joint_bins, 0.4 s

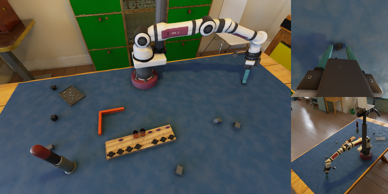R joints -79 76 34 -29 70 20, 155 600 34, 18 16 -97, 69 -72 1, 45. Camera 654 -95 614, -63 9 -77, 18 98 -3

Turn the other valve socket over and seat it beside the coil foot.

111 106 188 76 75 238 125
